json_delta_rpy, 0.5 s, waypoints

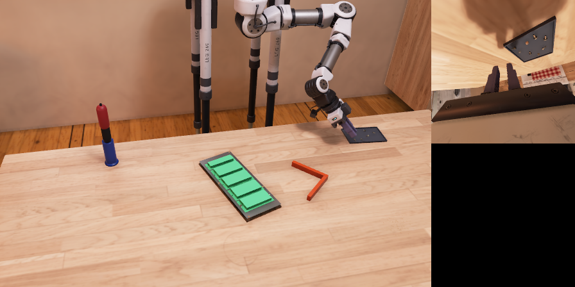R 611 300 61, 35 60 -72, -86 50 0, 17. Base. Camera 1691 -447 894, -79 17 -59, 21 98 0

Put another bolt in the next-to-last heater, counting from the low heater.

{"arm": {"position": {"x": -25.3, "y": 50.0, "z": -28.4}, "rotation": {"roll": 15.5, "pitch": -8.6, "yaw": -1.2}}}
